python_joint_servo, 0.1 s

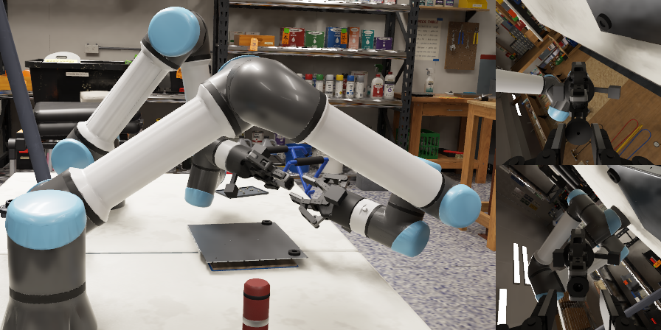R joints 6 57 62 11 35 -59, 560 -37 156, -63 76 17, -62 -36 -70, 44. L joints 15 38 132 248 55 38, 516 17 170, 63 -75 -17, 46 55 -70, 26. Camera 232 -1391 485, 14 97 -19, 99 -13 4
right.servo_j([0.101, 0.987, 1.085, 0.197, 0.615, -1.036])
right.gripper.move(0.044)
left.servo_j([0.262, 0.661, 2.304, 4.322, 0.965, 0.668])
left.gripper.move(0.026)

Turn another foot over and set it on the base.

right.servo_j([0.109, 0.983, 1.091, 0.195, 0.607, -1.040])
left.gripper.move(0.016)
